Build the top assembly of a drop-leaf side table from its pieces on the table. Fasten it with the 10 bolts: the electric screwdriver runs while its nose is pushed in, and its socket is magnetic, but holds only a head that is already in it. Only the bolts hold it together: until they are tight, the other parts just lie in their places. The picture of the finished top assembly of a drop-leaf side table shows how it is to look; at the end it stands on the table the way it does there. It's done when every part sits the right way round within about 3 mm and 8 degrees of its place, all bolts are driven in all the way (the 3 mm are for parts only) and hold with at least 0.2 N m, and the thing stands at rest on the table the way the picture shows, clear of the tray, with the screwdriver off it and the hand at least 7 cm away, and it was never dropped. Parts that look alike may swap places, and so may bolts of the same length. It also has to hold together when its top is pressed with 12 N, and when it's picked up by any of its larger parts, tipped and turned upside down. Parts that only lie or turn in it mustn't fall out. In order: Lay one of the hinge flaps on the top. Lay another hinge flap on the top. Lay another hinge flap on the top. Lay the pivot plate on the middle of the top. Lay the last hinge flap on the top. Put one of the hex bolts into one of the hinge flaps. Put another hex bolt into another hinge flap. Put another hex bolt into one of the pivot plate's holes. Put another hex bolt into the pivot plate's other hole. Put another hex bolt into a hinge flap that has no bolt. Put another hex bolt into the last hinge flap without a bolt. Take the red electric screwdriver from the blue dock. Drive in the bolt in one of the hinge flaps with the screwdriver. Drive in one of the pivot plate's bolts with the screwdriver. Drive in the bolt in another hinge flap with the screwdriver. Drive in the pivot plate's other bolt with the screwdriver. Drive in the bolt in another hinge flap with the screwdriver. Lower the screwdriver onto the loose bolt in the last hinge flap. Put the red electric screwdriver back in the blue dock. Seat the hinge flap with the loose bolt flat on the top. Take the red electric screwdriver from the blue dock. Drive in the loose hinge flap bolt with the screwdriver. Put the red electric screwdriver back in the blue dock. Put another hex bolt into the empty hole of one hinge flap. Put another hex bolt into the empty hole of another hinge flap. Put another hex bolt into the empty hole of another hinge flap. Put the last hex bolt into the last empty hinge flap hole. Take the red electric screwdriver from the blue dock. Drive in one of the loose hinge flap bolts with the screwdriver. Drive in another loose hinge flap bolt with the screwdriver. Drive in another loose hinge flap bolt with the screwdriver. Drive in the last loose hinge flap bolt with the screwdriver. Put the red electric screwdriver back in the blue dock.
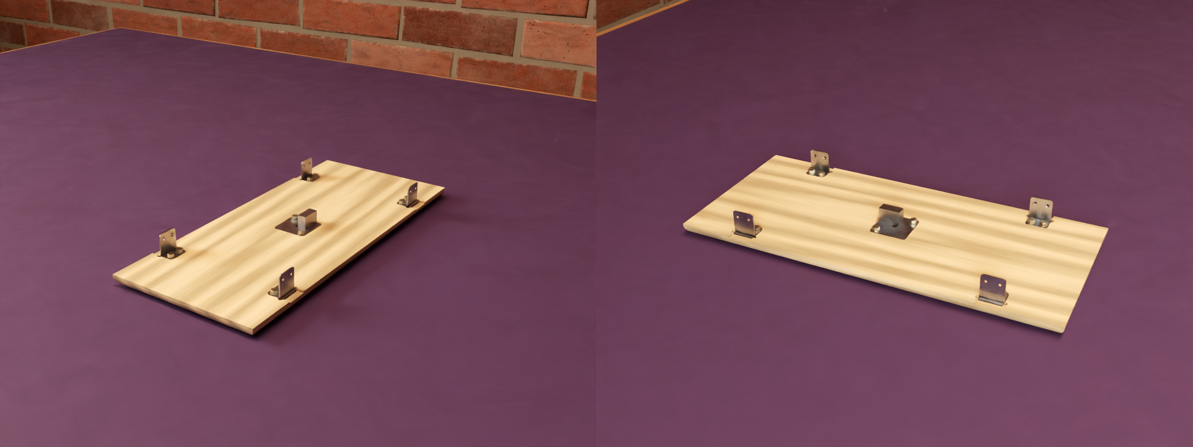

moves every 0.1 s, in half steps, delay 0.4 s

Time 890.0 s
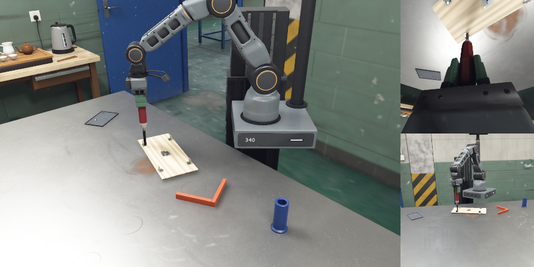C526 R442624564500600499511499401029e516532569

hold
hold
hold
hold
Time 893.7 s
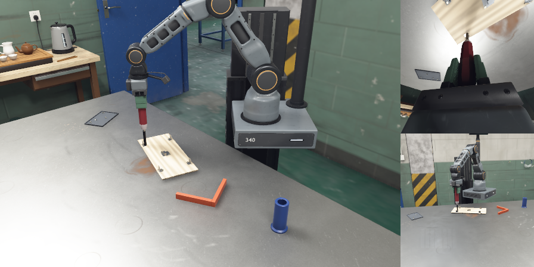C526 R442625564500600499511499401029e515533569

R502518501
R502518501
hold
hold
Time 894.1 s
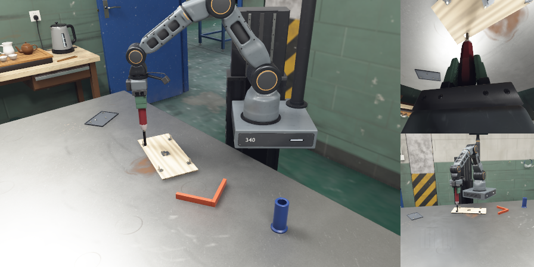C526 R442625564500600500511500401029e515533569

hold
hold
hold
hold
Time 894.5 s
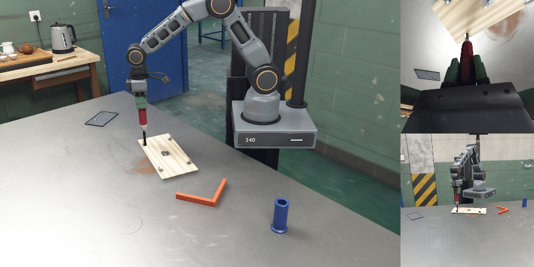C526 R442625564500600500511500401029e515533569

hold
hold
hold
hold
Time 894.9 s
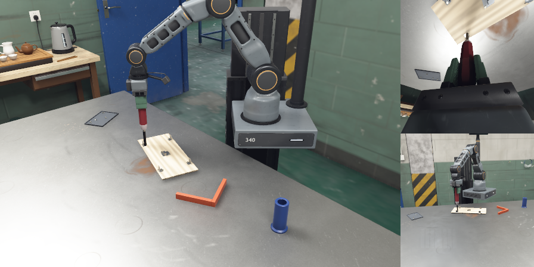C526 R442625564499600500511500401029e515533569

hold
hold
hold
hold
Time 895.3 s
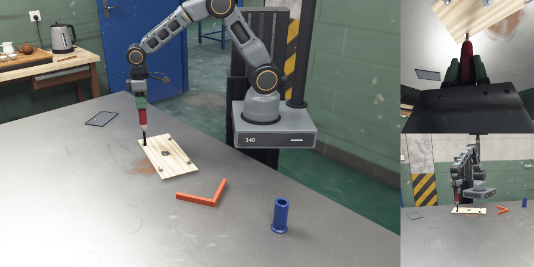C526 R442625564499600500511500401029e515533569

hold
hold
hold
R502514501
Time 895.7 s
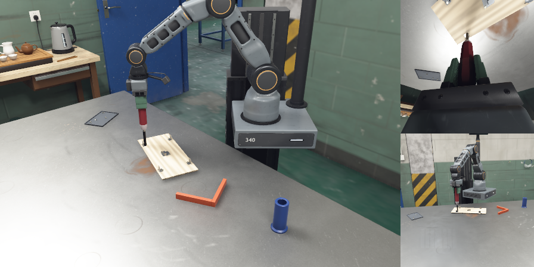C526 R442625564499600500511500401029e515533569

R502510501
R503504503
R503500503
R503498503
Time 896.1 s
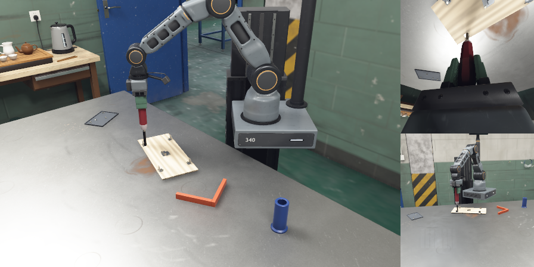C526 R442625564499600500511500401029e515533569

R503498500
R503500497504500498500
R505502494507500501500
R509502486510500503500
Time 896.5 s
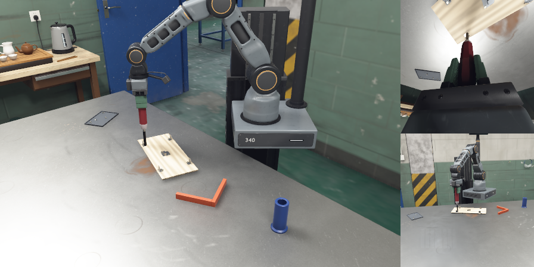C526 R442624564499600499511499401029e516532569

R512502479515500504500
R515504473519500505500
R517506470522500508500
R518508466522500508500
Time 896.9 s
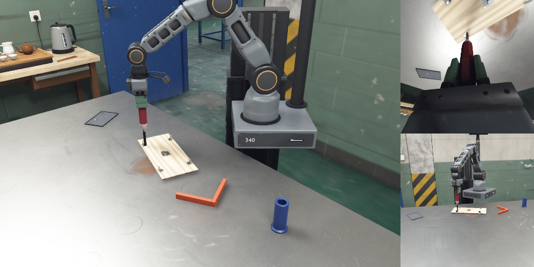C526 R443624563498600502511502401029e518532568

R519510461524500509500
R519510461524500509500
R517510464521500510500
R513510469516500506500
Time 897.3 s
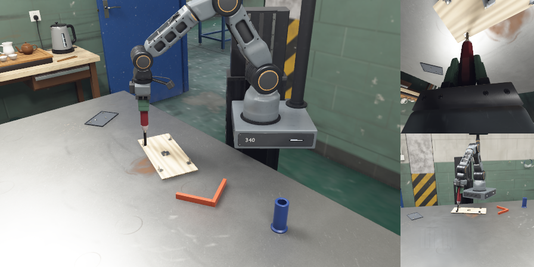C526 R446625558492599514510515402029e520530564

R511508475512500505500
R508506481507500504500
R506504487503500503500
R502500494502500501500
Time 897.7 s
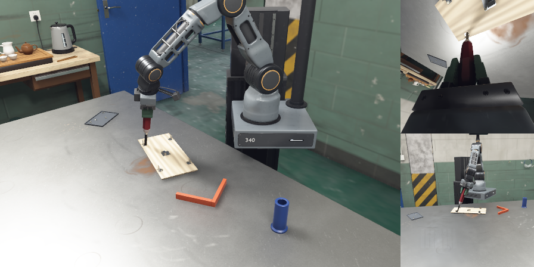C526 R449627550483593533508535407029e522531558

R501496498
R500494503500500500500
R500492503502500501500
R500494500
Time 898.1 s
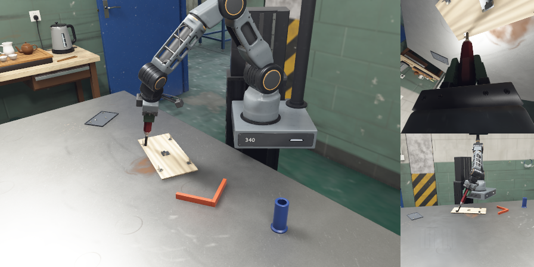C526 R451628546480590540507542409029e521532555

R500496500502500501500
R500498500
hold
hold
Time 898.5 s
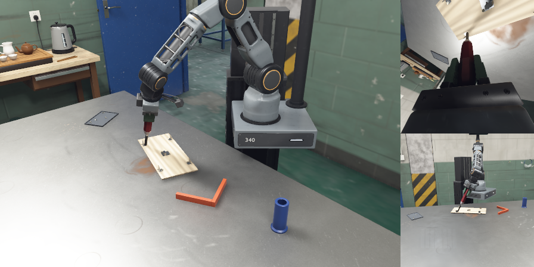C526 R451628546480589540507542410029e522531555

hold
R500498500502500501500
R500496500
R500492500
R500484500
R502470504498500499500
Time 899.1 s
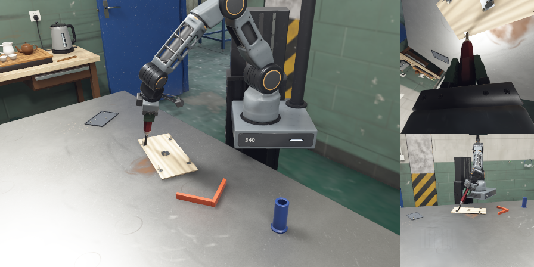C526 R451627546479589540507542410029e522531555

R505462509491498495500
R516464519472496487500
R525470526458494478500
R528478529455490475500
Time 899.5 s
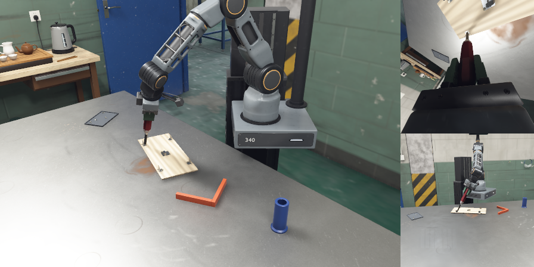C526 R451625546479589541507543410029e523530556

R525482523463490479500
R518486515473494485500
R512490507485496490500
R506496502494498495500
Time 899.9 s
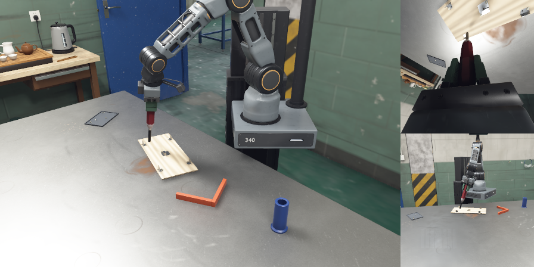C526 R455618550490598518514520403028e530526564

hold
hold
hold
hold
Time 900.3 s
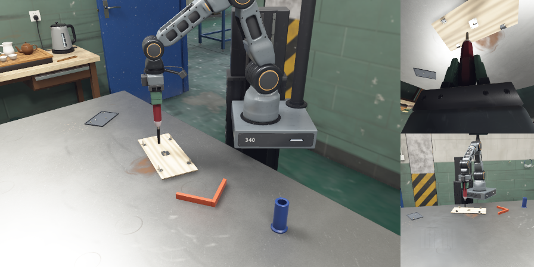C526 R458616553499600501519501402029e532525567

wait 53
R500500497
R504502493
R506508484
R508512478
R507518482
R505520491
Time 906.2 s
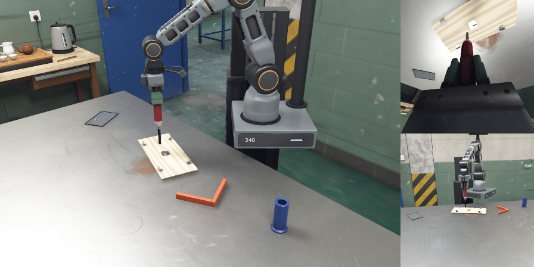C526 R458616553500600500519500402029e531525567

R504516498
R503508500
hold
hold
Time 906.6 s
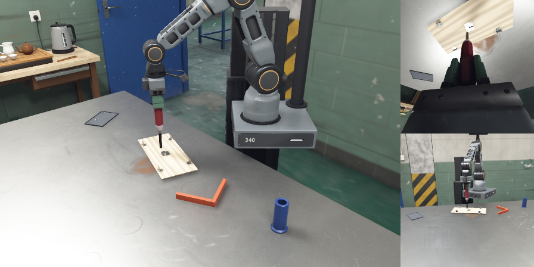C526 R460619549500600501519501402029e531526566

hold
hold
hold
hold
hold
